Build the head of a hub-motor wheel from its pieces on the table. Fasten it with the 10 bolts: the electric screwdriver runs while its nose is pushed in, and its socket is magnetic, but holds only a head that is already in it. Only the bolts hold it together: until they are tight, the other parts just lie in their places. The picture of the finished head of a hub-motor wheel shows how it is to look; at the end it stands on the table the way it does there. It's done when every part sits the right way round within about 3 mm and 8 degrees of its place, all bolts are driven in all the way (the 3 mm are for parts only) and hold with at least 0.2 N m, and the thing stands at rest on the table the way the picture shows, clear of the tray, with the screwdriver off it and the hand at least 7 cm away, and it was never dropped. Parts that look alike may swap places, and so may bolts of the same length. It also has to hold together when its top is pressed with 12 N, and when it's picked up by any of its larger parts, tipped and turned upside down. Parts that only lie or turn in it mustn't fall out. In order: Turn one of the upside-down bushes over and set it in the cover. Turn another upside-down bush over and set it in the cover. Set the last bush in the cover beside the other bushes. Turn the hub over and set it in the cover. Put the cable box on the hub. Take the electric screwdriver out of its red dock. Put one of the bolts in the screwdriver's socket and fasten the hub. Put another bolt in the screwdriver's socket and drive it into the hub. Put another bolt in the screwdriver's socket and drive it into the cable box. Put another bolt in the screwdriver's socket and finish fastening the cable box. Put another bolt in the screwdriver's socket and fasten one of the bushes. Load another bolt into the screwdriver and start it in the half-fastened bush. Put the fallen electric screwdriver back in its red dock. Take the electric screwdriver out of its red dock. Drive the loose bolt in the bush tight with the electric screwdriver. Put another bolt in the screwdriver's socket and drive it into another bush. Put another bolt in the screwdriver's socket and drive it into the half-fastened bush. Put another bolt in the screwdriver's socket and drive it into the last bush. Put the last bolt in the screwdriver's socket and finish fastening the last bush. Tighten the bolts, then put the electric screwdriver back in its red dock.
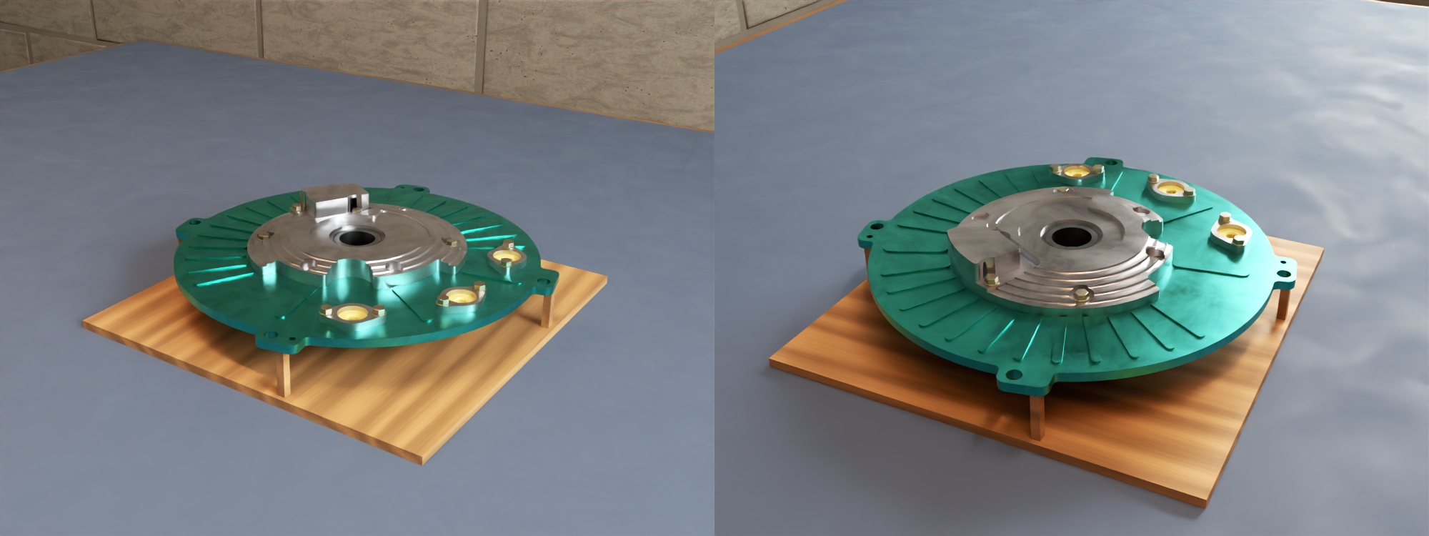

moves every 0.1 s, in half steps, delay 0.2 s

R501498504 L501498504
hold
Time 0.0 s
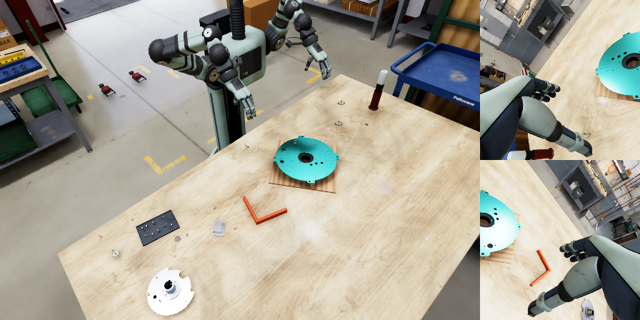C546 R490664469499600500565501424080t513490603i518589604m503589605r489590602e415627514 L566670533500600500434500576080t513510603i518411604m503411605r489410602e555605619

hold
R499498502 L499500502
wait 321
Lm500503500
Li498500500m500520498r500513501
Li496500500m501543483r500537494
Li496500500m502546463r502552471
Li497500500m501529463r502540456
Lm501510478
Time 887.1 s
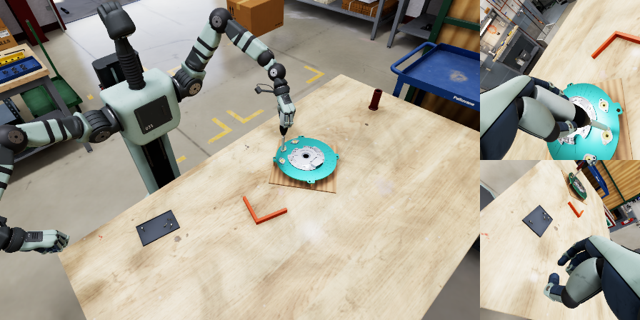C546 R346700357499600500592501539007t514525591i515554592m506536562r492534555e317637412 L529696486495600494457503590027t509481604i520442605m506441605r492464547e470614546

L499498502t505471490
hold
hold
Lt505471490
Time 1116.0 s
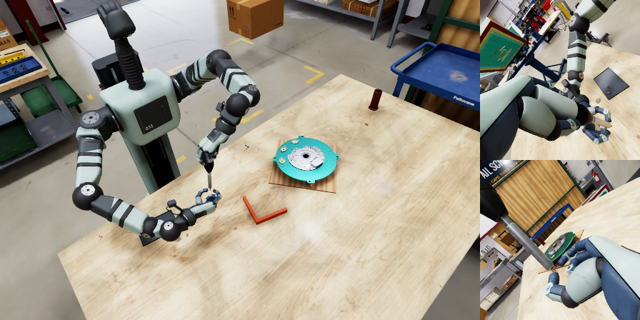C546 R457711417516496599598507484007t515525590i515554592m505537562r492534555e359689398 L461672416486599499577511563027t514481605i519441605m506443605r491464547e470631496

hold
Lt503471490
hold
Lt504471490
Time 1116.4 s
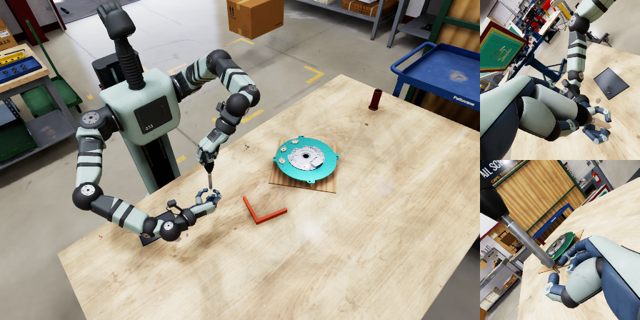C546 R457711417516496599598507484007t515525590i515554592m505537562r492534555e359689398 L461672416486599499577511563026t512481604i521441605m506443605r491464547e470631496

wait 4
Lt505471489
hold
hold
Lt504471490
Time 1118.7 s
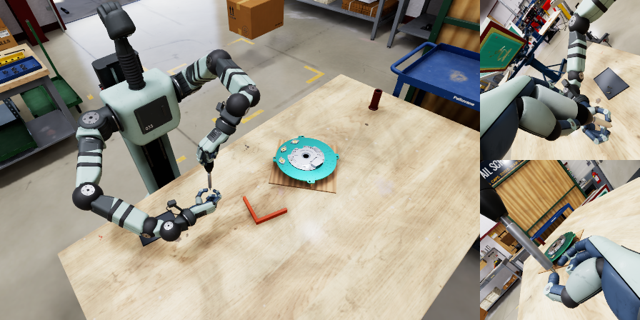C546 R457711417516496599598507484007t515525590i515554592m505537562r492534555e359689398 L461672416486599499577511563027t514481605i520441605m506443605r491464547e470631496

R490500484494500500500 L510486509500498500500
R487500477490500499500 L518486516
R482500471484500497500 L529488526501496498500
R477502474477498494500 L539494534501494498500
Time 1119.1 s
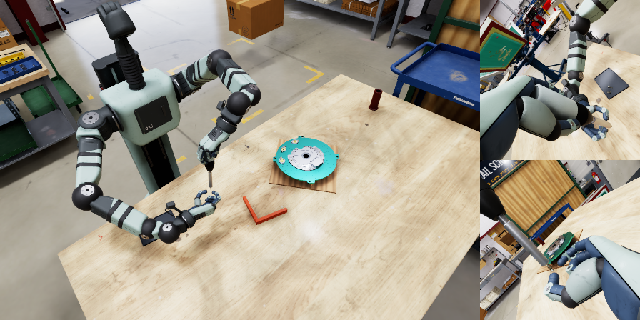C546 R456711414516497599598506484007t515525590i515554592m505537562r492534555e359688397 L462670416486599499576511564027t514481605i520441605m506443605r491464547e471631496

R471502478470498495500 L545498542501492498500
R469504486468498496500 L552504546501492498500
R468504494466498495500 L553504549501492498500
R470506496465496493500 L553506549501492498500
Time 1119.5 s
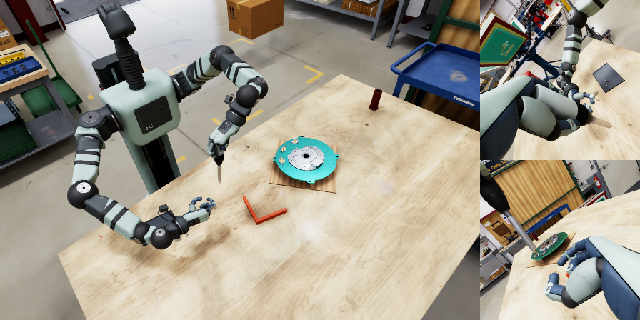C546 R451713408516513598599501484007t515525590i515554592m505537562r492534555e357683396 L471669422487599499573510567027t514481605i520441605m506443605r491464547e473629502

R472506497465496493500 L554508547501492496500
R470508496464496495500 L555510545503492497500
R470510496464494495500 L553510545503492499500t502471490
R469512498466492495500 L550510541501492498500
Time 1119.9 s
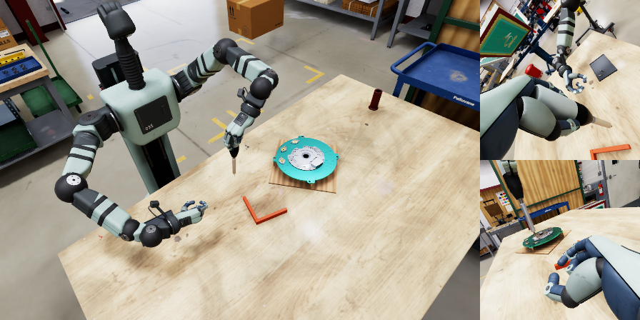C546 R444716406515540590599491488007t515525590i515554592m505537562r492534555e352670395 L485672433490599499569508572027t513481605i520441605m506443605r491464547e478627510

R469512498465492497500 L550510541501494498500
R472510497465492497500 L550512541501492498500
R473510498465492497500 L552514542501492498500i498516495
R473512500465492497500e491464508 L550514541501492496500
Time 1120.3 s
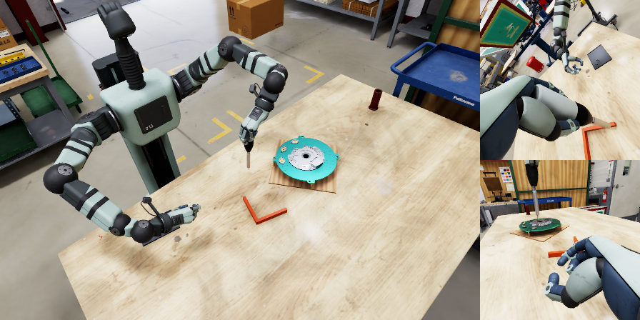C546 R438719404513560579599486495007t515525590i515554592m505537562r492534555e350663396 L495674441491600499565507575027t513481605i520441605m506443605r491464547e481628514

R471514499467490498500 L550516546501492496500
R469514498467490498500 L550516548501492498500m499512495
R471514499465490499500 L546518545501492498500
R472516501465488499500 L545518542501492498500t504471490
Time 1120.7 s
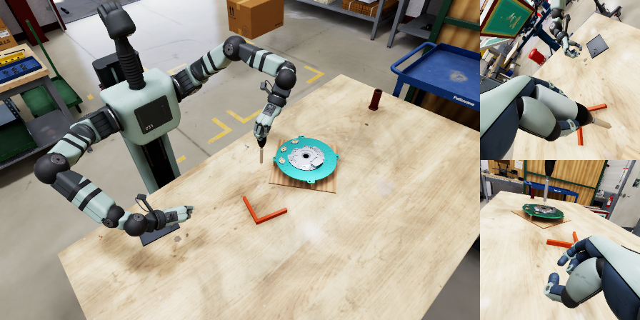C546 R432723403510578562599484505007t515525590i515554592m505537562r492534555e347654398 L507678450492600499560505580027t513481605i520441605m506443605r491464547e484630519

R470516501466488501500 L546522540499494497500
R471518499466490501500 L545530538501494498500
R470522501466488501500 L539534534501494498500
R469526505468488502500 L532534530501494498500
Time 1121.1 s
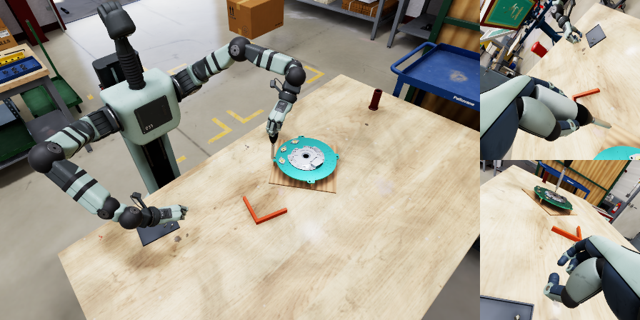C546 R425727402506592540597486518007t515525590i515554592m505537562r492534555e347645401 L518683459494600499556505583027t513481605i520441605m505443605r491464547e489634524

R471532505470488503500 L524532525501494498500
R472540503470488503500 L515528518
R476540503473490504500 L507520511501498498500
R482534503480494502500 L503510505
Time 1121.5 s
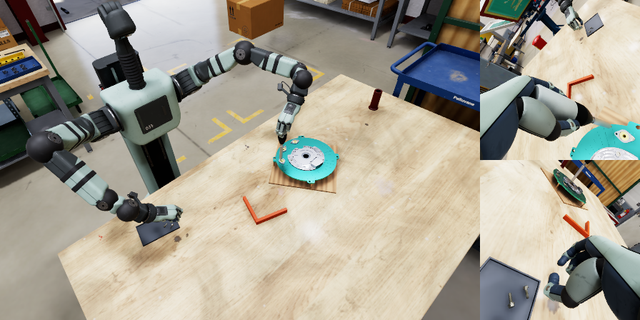C546 R418735401502599513595494530007t515525590i515554592m505537562r492534555e349638405 L527692466495600499552504586027t513481605i520441605m505443605r491464547e492640527

R489526503489496503500 L497502503
R491516501493498502500
R495508503
R497502501 Lt503471490
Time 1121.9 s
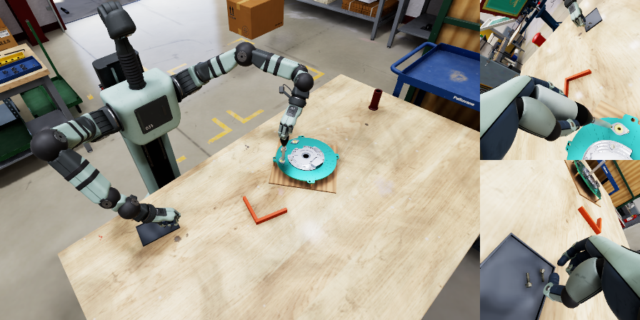C546 R415742401499600500594501535007t515525590i515554592m505537562r492534555e352638405 L528695467495600499551503586027t513481605i520441605m505443605r491464547e493640526

hold
hold
R497498501
hold
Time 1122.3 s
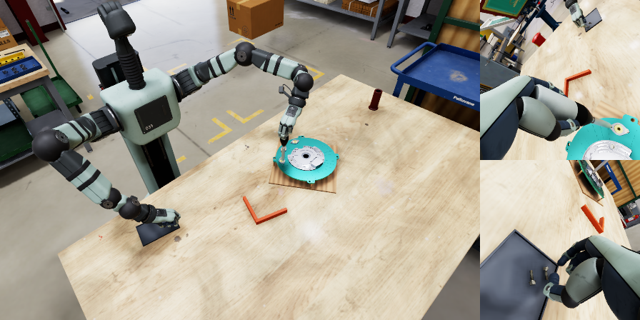C546 R415743401499600499594501535007t515525590i515554592m505537562r492534555e352638405 L528695467495600499551503586027t513481605i520441605m505443605r491464547e492640526

hold
hold
hold
hold
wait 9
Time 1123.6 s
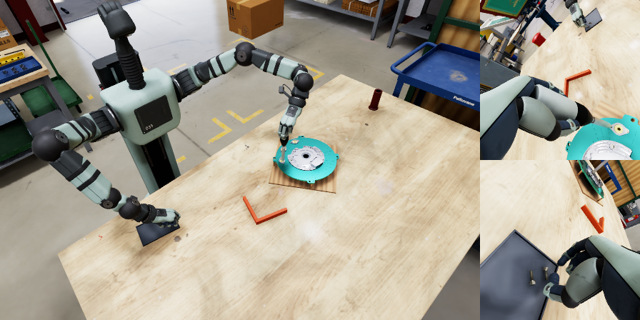C546 R415743401499600500594501535007t515525590i515554592m505537562r492534555e352638405 L528695467495600499551503586027t513481605i520441605m505443605r491464547e492640526

hold
hold
hold
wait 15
L498498499
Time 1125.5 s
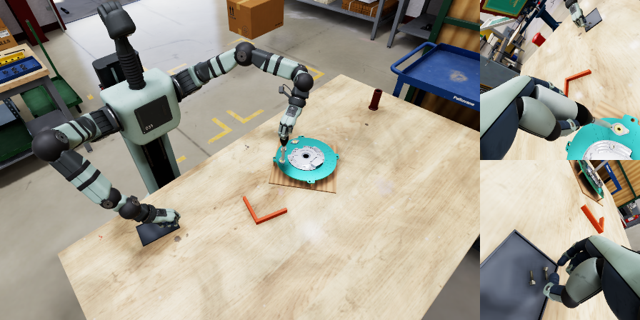C546 R415743401499600499594501535007t515525590i515554592m505537562r492534555e352638405 L528695467495600499551503586027t513481605i520441605m505443605r491464547e492640526

L498500499
L498502499
L496502501
hold
L496498501
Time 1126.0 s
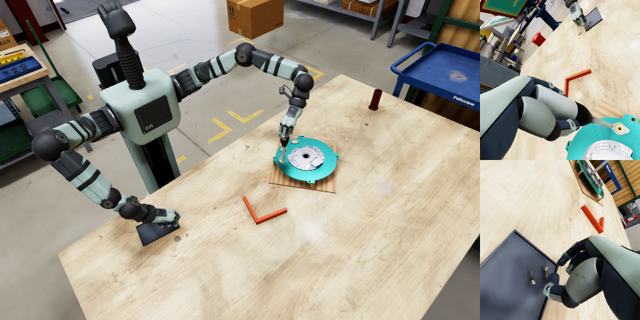C546 R415743401499600500594501535007t515525590i515554592m505537562r492534555e352638405 L529696466495600499551503586027t513481605i520441605m505443605r491464547e493641526

hold
hold
hold
hold
